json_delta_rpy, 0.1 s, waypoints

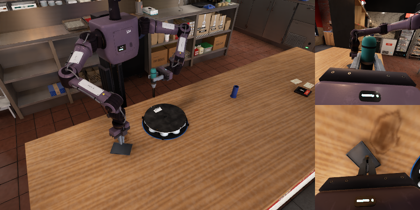R 530 -376 45, 4 -5 -100, -10 99 -5, 5. L 442 -40 285, -8 -100 5, -100 8 0, 36. Base. Camera 1197 -748 928, -55 54 -64, 70 71 0

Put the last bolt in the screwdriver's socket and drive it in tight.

{"right": {"position": {"x": -10.8, "y": 38.8, "z": 30.0}, "rotation": {"roll": -7.1, "pitch": -7.9, "yaw": 23.3}, "grip": 0.00}, "left": {"position": {"x": -0.7, "y": 0.3, "z": 2.1}, "rotation": {"roll": -0.3, "pitch": -0.1, "yaw": 0.1}, "grip": 0.01}, "base": {"forward": 0.2, "left": -0.4, "turn_left": 0.0}}
